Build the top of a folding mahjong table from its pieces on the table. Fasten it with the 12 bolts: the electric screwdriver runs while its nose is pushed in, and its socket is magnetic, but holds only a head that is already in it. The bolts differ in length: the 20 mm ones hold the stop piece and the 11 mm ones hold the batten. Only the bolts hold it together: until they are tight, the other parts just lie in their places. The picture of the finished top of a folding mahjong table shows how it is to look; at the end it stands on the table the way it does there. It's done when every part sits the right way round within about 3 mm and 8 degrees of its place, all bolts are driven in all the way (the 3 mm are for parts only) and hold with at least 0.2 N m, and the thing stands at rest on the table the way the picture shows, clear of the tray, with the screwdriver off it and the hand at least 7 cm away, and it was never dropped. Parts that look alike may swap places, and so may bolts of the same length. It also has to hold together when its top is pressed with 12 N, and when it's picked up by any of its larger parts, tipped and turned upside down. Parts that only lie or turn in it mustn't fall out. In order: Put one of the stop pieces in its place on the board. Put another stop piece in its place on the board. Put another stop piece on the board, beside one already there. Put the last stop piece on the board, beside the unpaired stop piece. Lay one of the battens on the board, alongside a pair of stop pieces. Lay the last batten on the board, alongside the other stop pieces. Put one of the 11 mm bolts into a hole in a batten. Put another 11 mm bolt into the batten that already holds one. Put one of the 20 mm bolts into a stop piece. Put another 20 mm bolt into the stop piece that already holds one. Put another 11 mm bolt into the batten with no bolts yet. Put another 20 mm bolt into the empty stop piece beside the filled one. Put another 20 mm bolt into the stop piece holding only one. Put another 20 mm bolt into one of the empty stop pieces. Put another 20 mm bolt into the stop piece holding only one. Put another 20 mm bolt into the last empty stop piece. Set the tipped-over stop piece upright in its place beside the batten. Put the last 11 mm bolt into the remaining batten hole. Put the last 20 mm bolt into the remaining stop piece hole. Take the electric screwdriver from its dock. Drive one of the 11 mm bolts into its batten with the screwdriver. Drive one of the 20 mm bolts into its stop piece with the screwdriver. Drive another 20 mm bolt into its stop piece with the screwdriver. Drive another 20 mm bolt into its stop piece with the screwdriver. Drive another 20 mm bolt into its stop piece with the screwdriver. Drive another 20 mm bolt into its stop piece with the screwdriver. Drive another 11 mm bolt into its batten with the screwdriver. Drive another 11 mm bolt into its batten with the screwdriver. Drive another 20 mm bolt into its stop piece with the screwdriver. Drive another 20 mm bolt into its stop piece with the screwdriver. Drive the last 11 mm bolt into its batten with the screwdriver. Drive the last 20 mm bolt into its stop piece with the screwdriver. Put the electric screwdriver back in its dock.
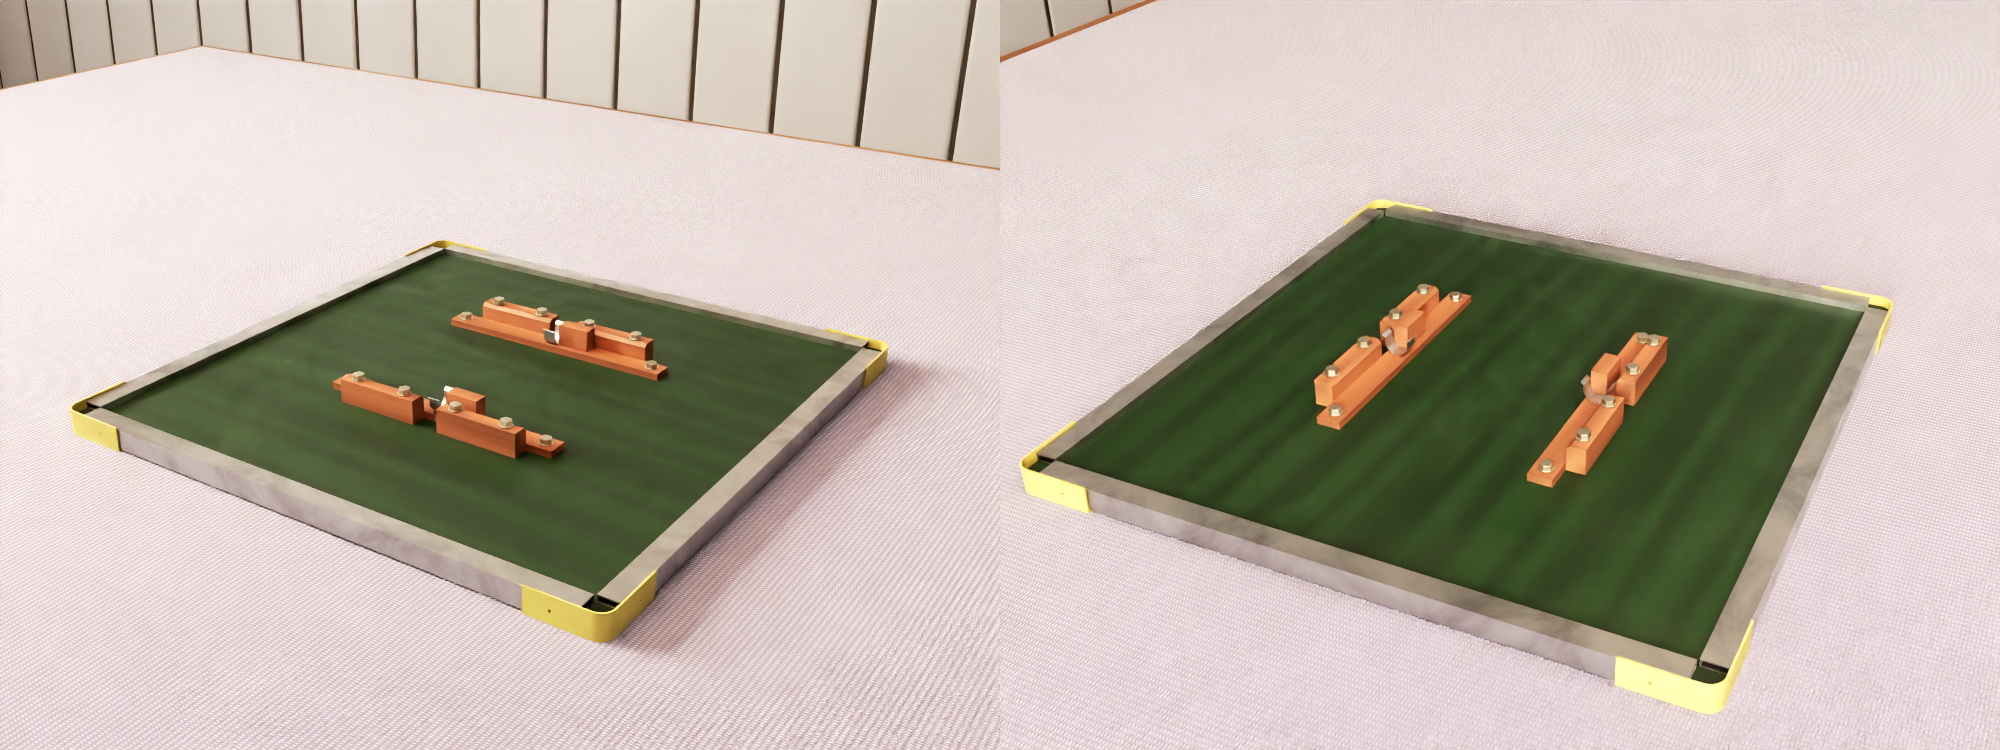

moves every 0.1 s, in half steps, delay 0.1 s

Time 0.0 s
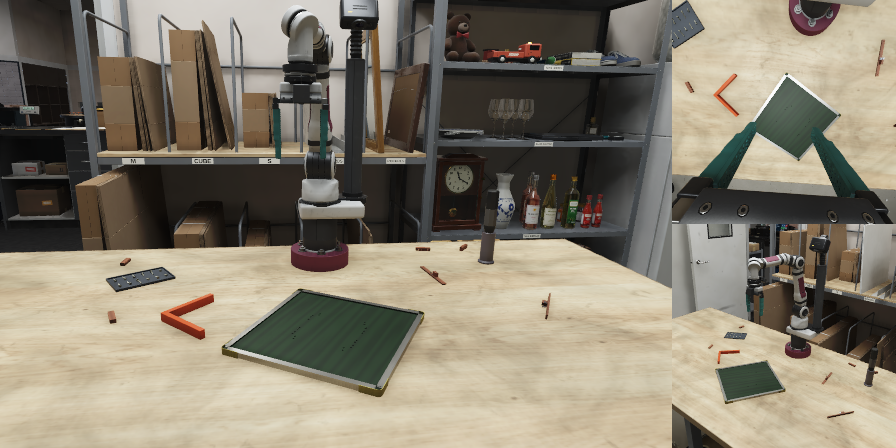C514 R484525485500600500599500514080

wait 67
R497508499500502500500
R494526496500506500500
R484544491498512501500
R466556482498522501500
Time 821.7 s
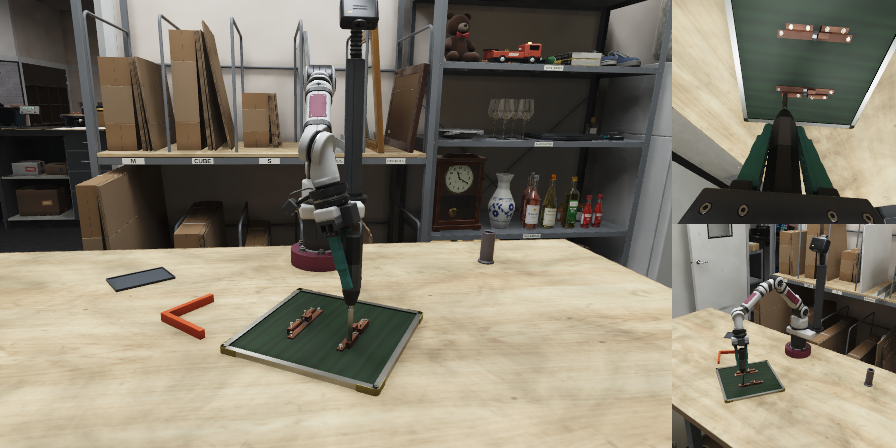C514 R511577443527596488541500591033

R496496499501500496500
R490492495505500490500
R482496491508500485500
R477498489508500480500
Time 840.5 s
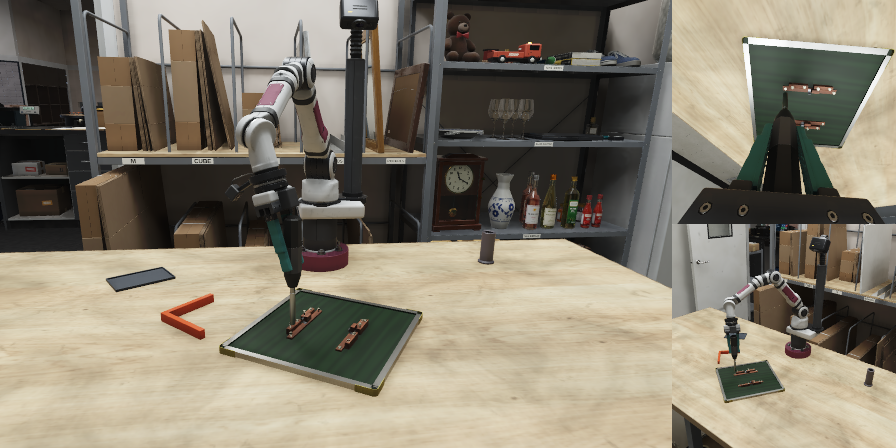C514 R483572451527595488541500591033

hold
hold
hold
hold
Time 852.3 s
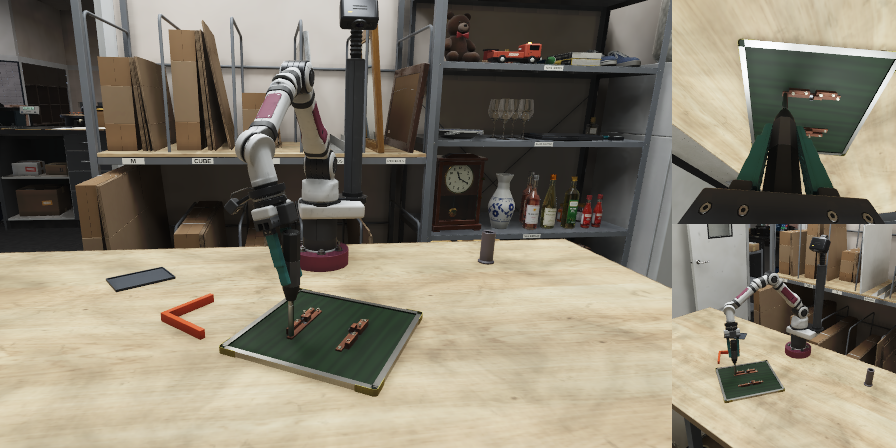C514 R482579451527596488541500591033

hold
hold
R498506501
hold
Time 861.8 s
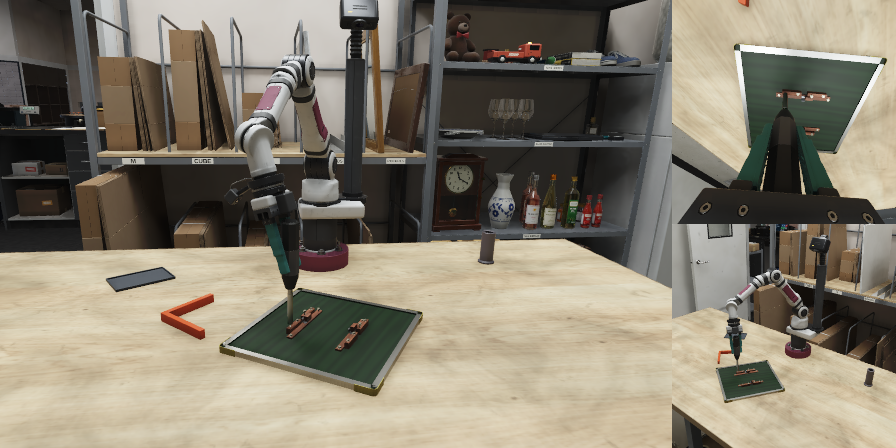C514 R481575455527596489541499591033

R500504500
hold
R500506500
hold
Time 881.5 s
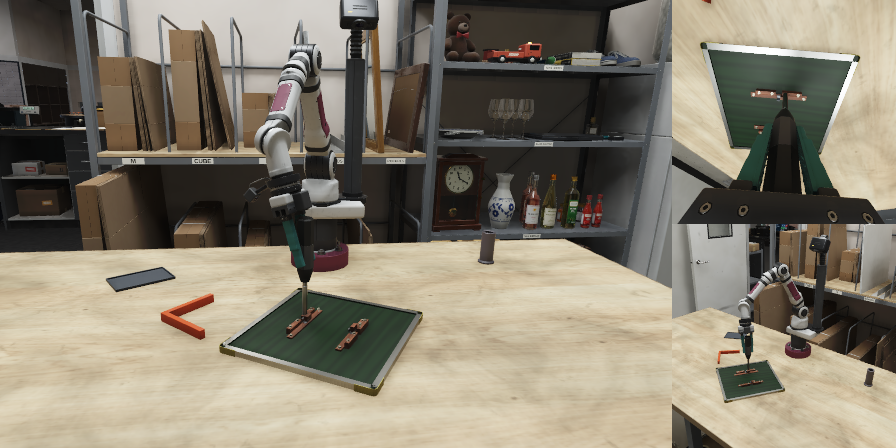C514 R487577470527596488541500591033

hold
hold
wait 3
R498500501499500498500
R494492500498500494500
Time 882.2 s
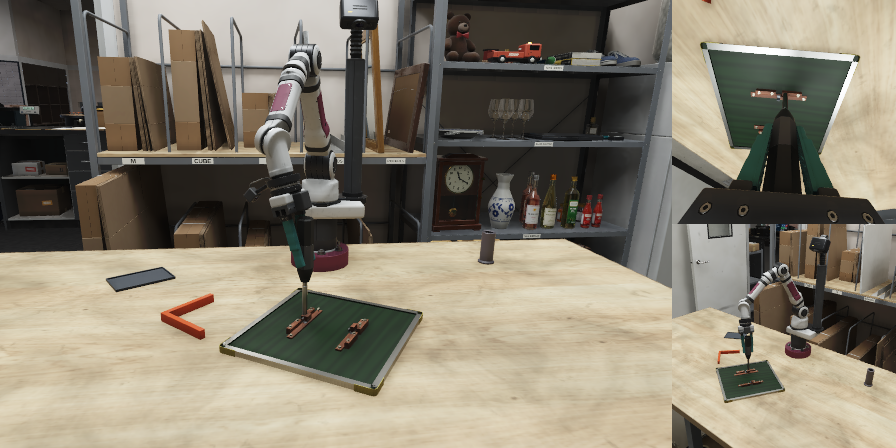C514 R487577470527596488541500591033

R485492501498500488500
R479496501498500482500
R473498503499500477500
R470498504498500475500
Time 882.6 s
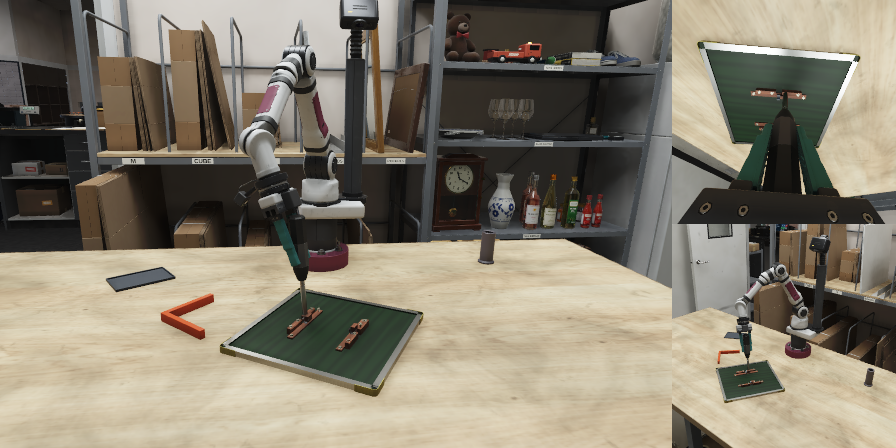C514 R484576470538592486541497591033

R470500504496500476500
R473500503497500478500
R477500501498502482500
R482502502499502484500
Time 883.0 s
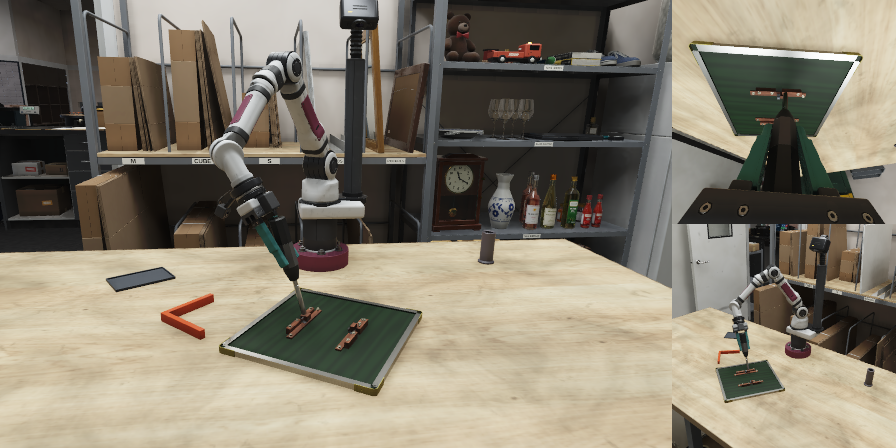C514 R478576471553583485539491591033

R484502501498500482500
R482504502498500482500
R486502503499500485500
R494498502
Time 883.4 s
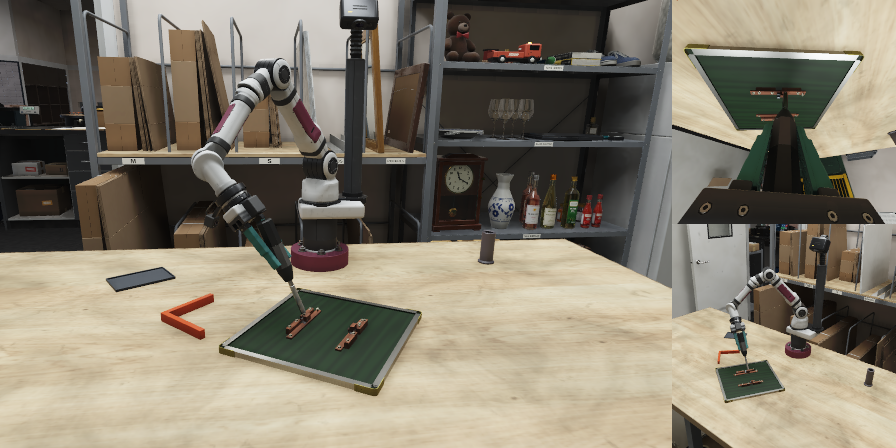C514 R475577471563576483539488591033

R503488501500500500500
R509476501499500504500
R522470508501500515500
R537472515504500524500
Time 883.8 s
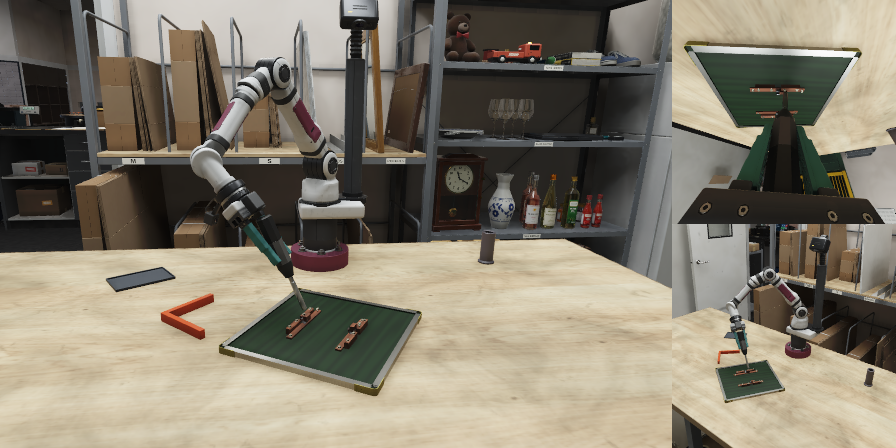C514 R476574471562576483539488591033

R551478521504500530500
R556484523505500532500
R556490523503500533500
R551496521503498528500
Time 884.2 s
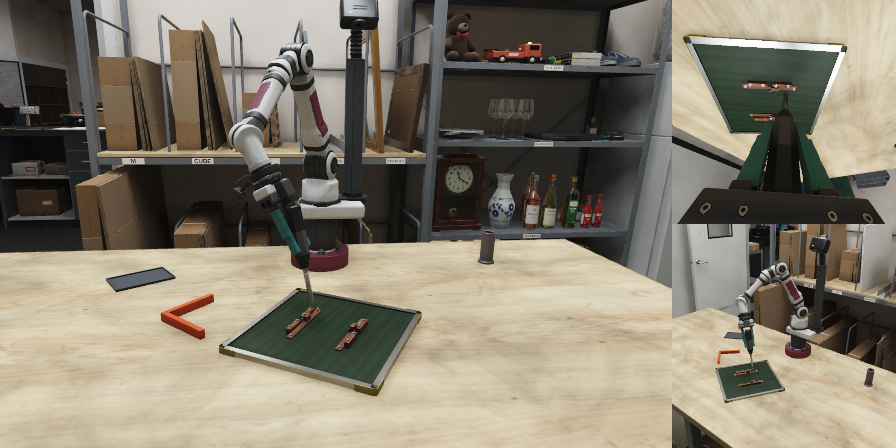C514 R486571475543589485541495591032

R543500515501498523500
R531504511501500516500
R520504508501500510500
hold
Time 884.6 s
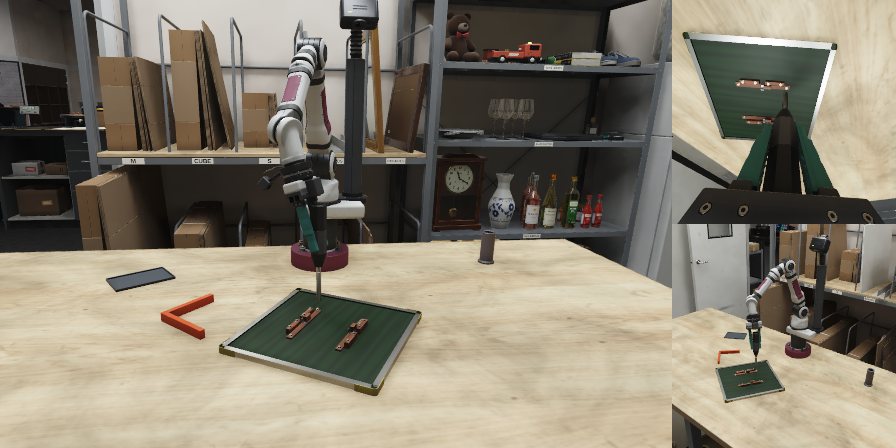C514 R494572478528595487541500591033

hold
hold
hold
R500498500
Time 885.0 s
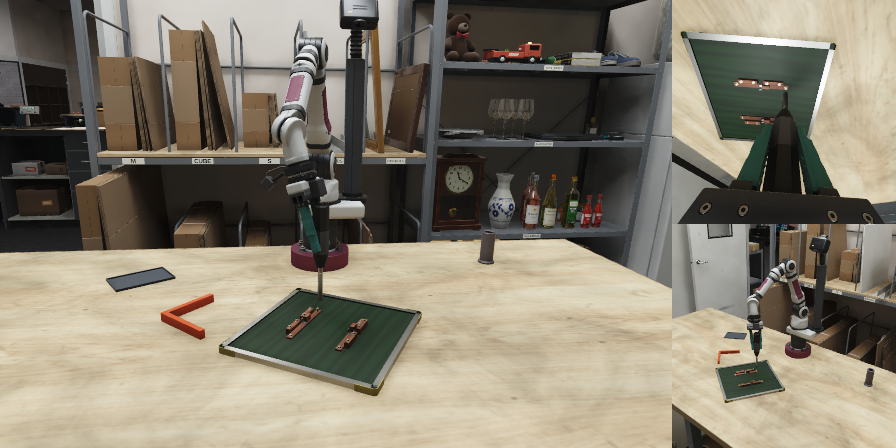C514 R495572479528595487541500591033

hold
hold
hold
hold
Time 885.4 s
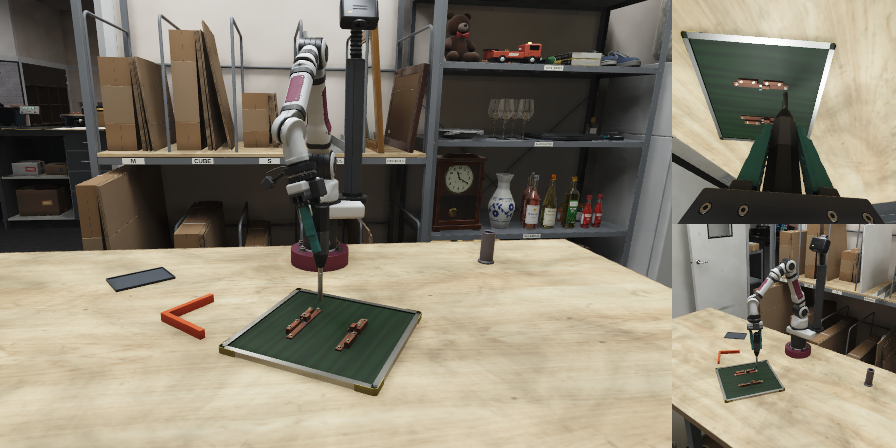C514 R495572479528595487541500591033

hold
hold
hold
hold
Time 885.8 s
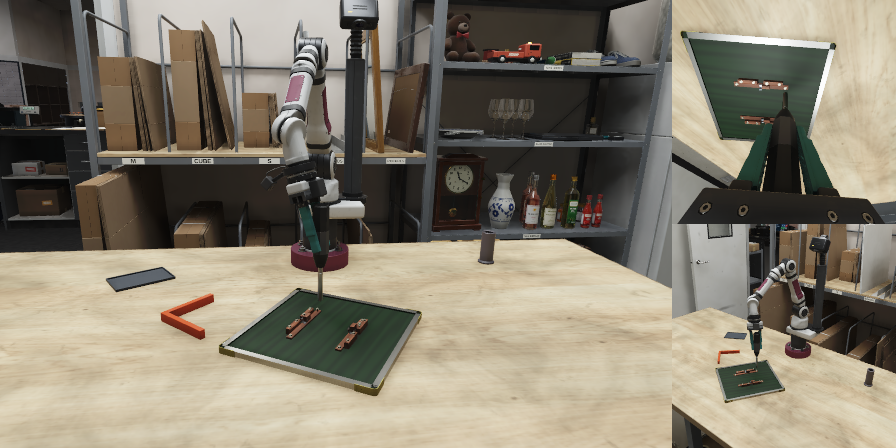C514 R495572479528595487541500591033

hold
hold
hold
hold
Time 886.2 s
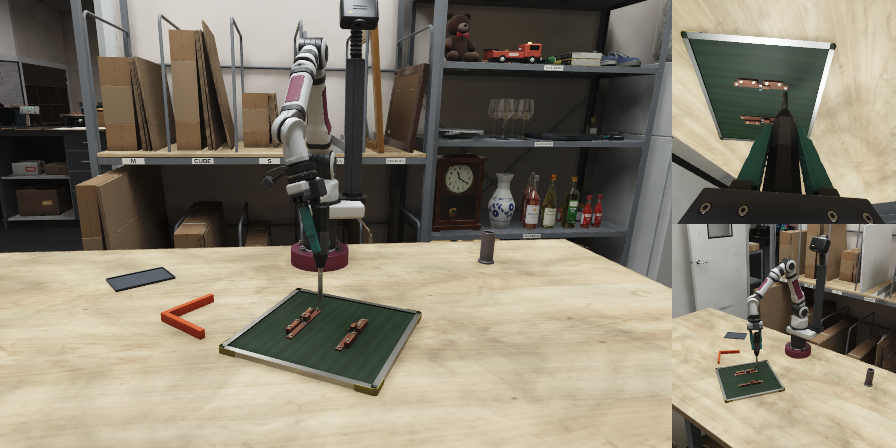C514 R495572479528595487541500591033

hold
hold
hold
hold
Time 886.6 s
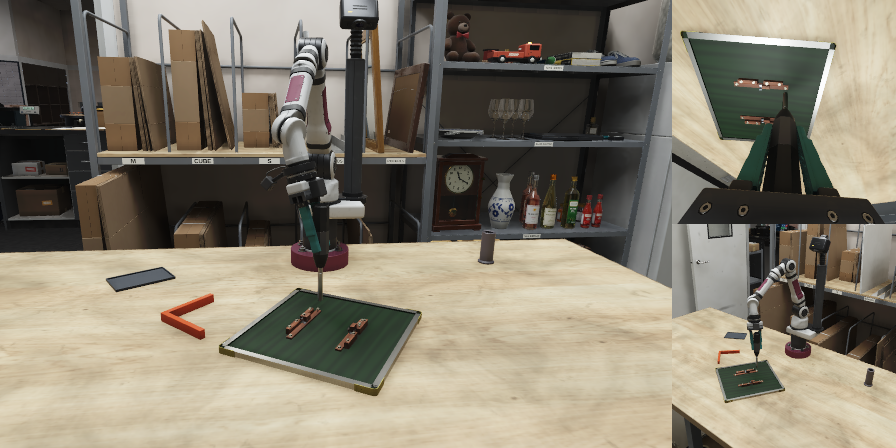C514 R495572479528595487541500591033

hold
hold
hold
hold
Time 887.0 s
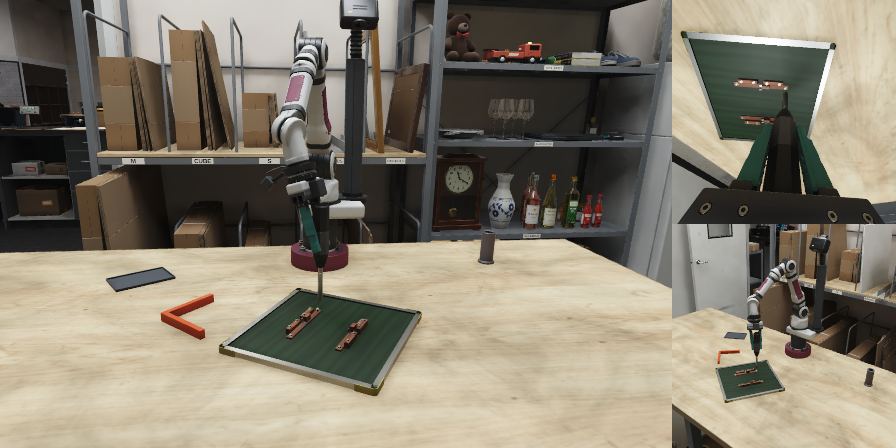C514 R495572479528595487541500591033

hold
hold
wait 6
R498500501
R496504501503500501500
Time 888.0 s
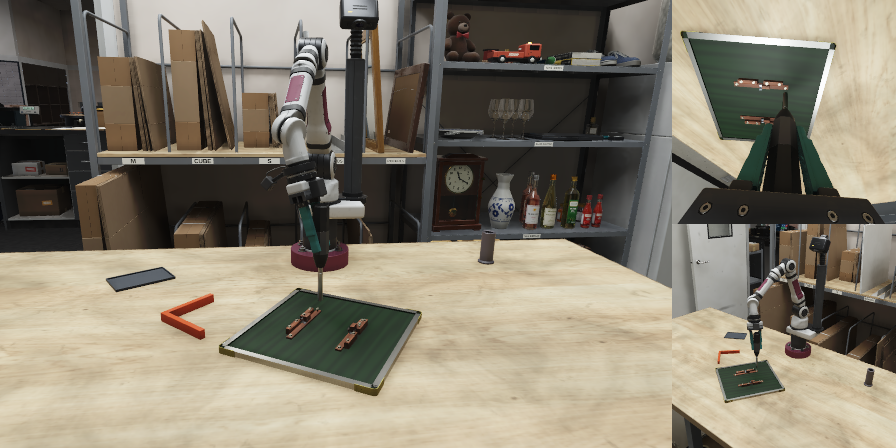C514 R495572479528595487541500591033

R494510500
R496514499501500502500
R498514501
R500512500
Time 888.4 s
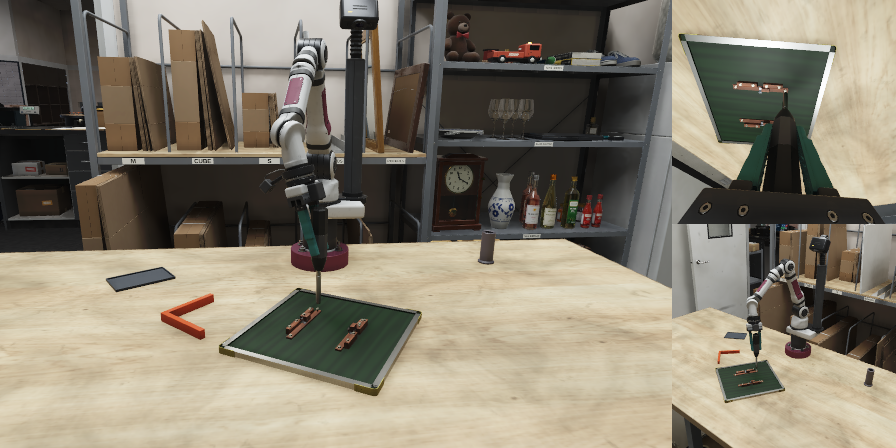C514 R494574479527596488541500591033

R500508500
R500506500
R498504501
R498504501
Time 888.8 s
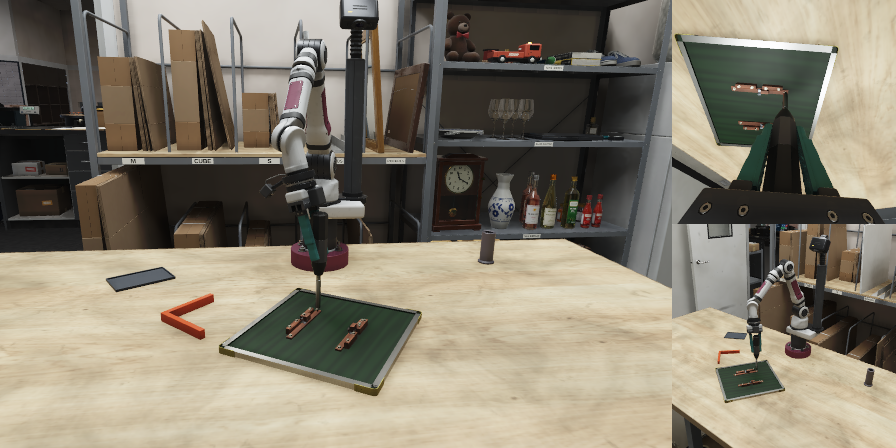C514 R494576479527596488541500591033

R500506500
hold
R500506500
R501506502
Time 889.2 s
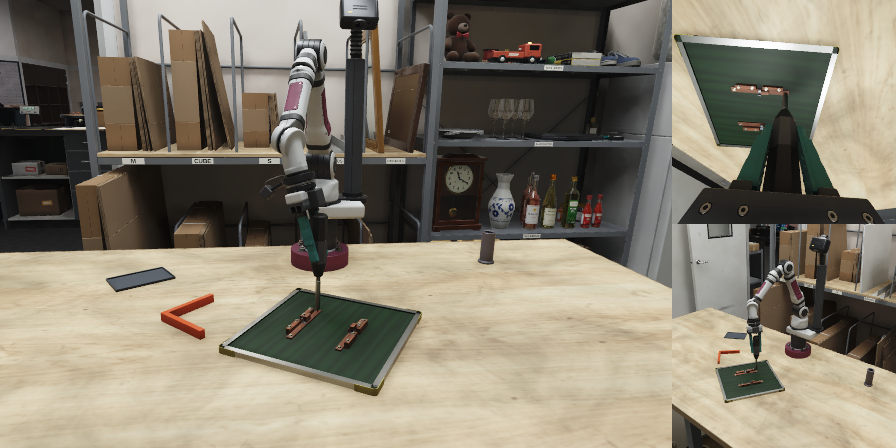C514 R494577479526596488541500591033

R501506502
R501506502
R500506500
R500506500
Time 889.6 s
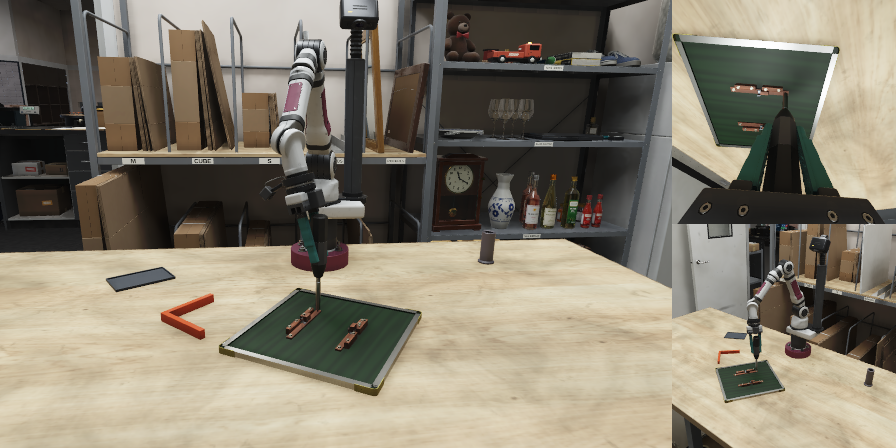C514 R494578479527596488541500591033

hold
hold
hold
hold
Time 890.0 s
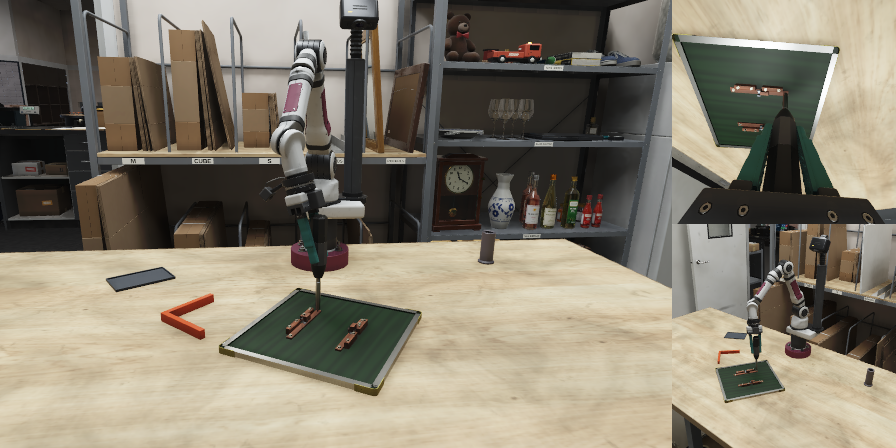C514 R494578479527596488541500591033

R500506500
hold
hold
hold
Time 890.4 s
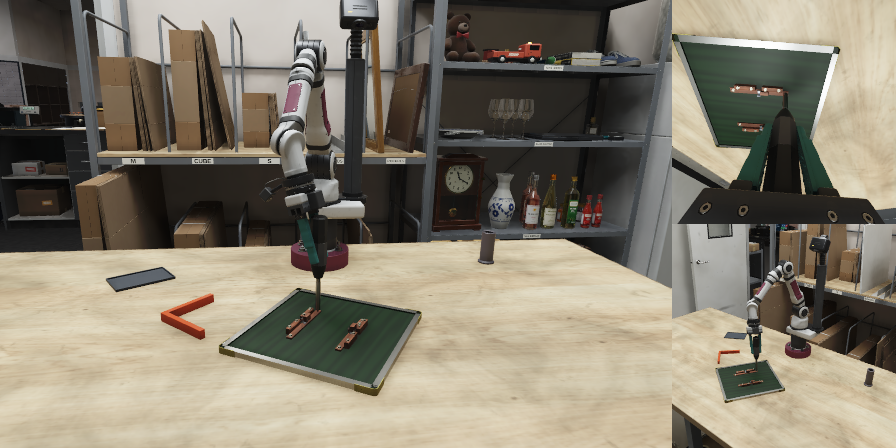C514 R494578479527596488541500591033

hold
hold
hold
R500506500
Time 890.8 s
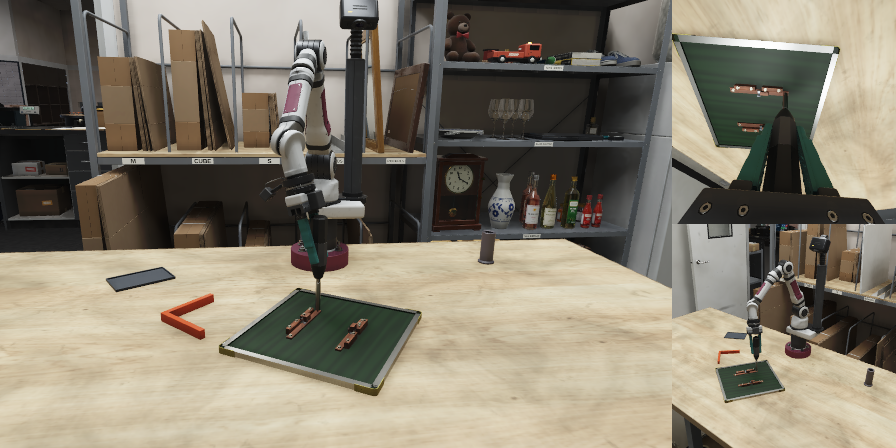C514 R494578479527596488541500591033

hold
hold
hold
hold
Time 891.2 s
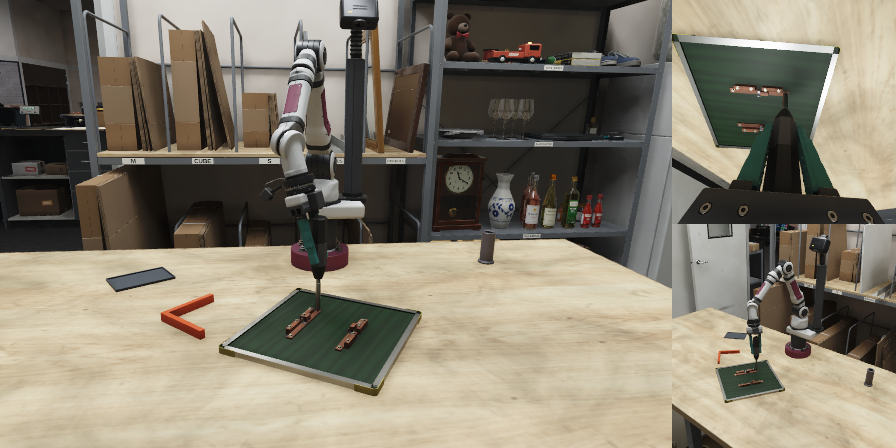C514 R494578479527596488541500591033

hold
R500506500
hold
hold
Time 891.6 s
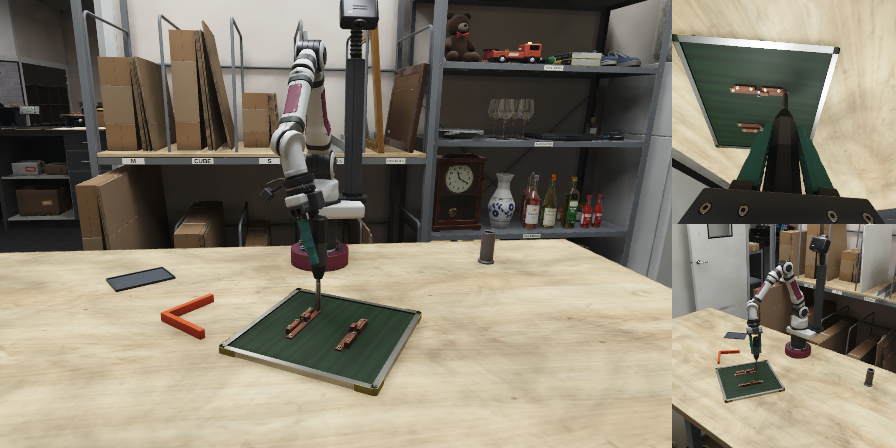C514 R494578479527596488541500591033

hold
hold
hold
R500506500
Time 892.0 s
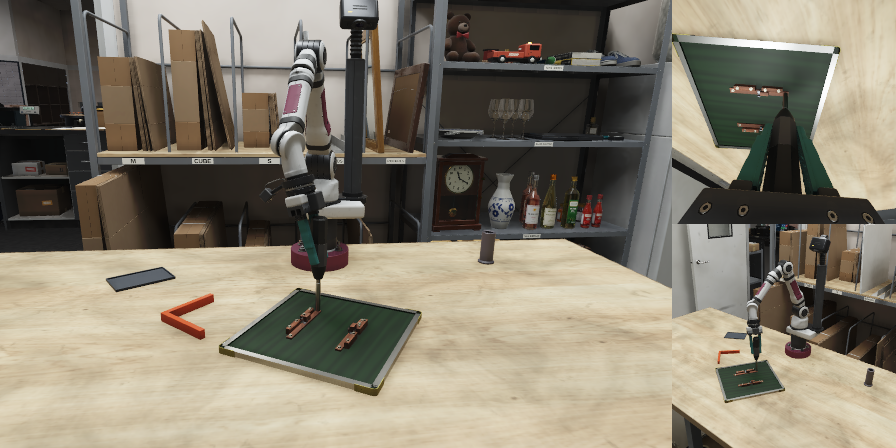C514 R494579479527596488541500591033

hold
hold
hold
hold
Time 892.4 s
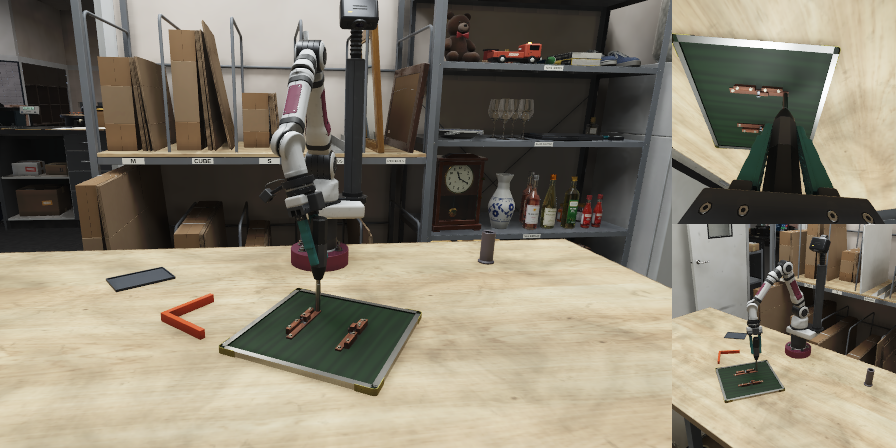C514 R494579479527596488541500591033

hold
hold
R500506500
hold
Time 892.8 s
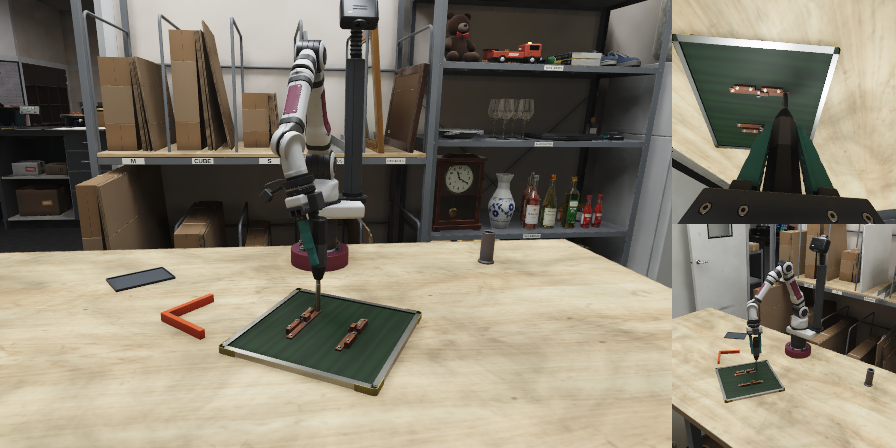C514 R494579479527596488540500592033

hold
hold
hold
R500506500
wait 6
R502504499
R506496498503500503500
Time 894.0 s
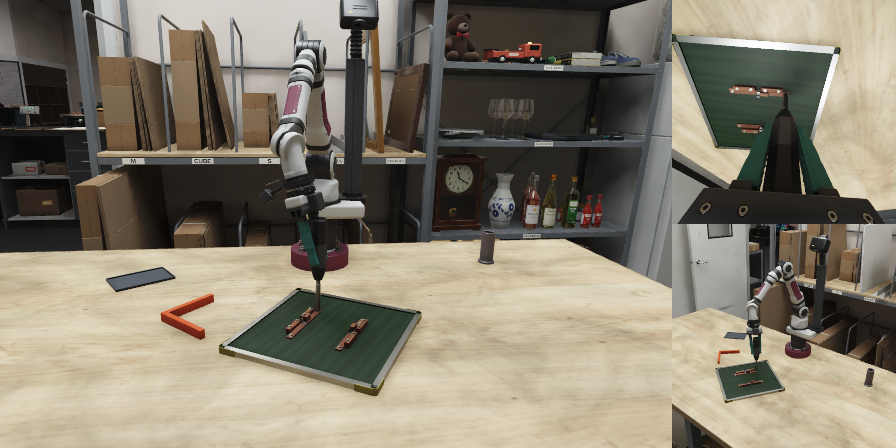C514 R494579479527596488541500591033

R509492495505500509500
R516496490509500514500
R520500485512500517500
R525500481515500518500
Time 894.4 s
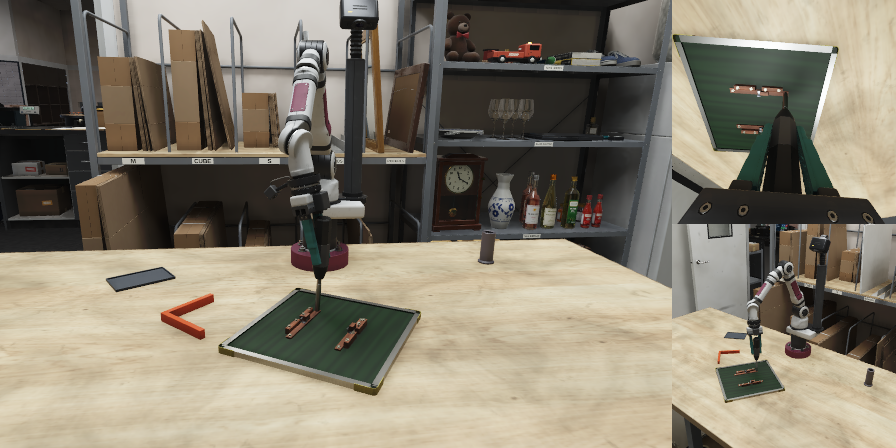C514 R495578478520598493541498591033

R525502481512500517500
R521502482510500516500
R520502485509500514500
R519502487508500512500
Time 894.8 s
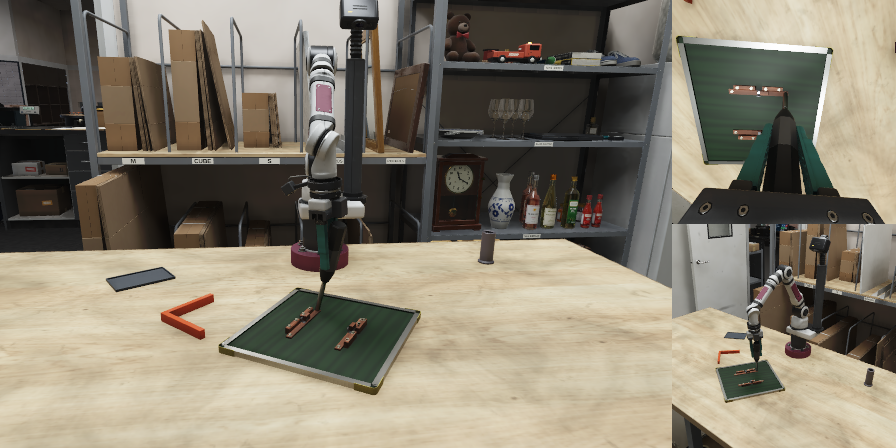C514 R500579474505600505542494591033

R515504489506500513500
R515504489509500514500
R513502489508500512500
R506500494504500507500
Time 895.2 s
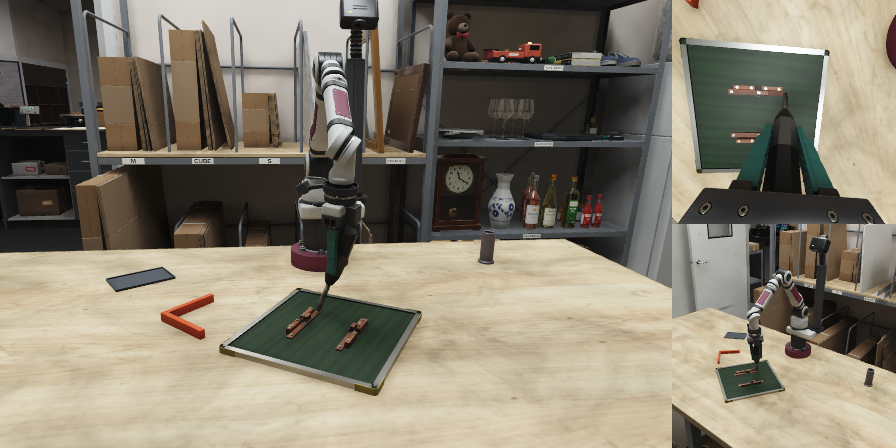C514 R503580472495599512543491590033

R502492499
R500478500
R503466497497500497500
R511458488492500490500
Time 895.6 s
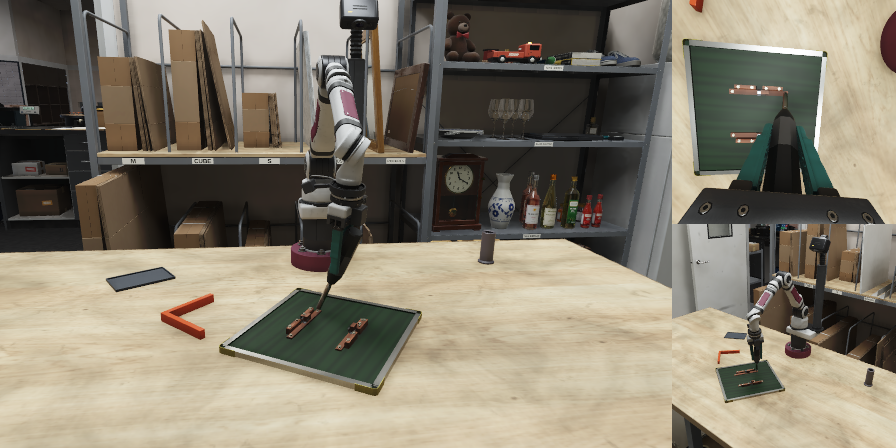C514 R504579471492599514543491590033

R520458477488500483500
R527464468483500476500
R532474464480500473500
R534482463480500473500
